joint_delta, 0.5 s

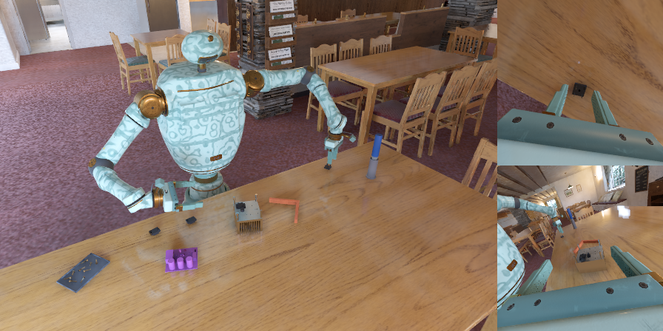R joints 12 51 -12 103 151 -76 -55, 427 -210 196, 16 98 -15, 98 -18 -11, 110. L joints 49 92 -75 98 105 -67 48, 327 555 57, 0 0 -100, 39 -92 0, 45. Torso joints 313. Base. Camera 1409 -540 930, -74 42 -52, 50 86 -2

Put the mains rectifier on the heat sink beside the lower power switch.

R499500501501500501500500 L466486472500452574486500 B500500500
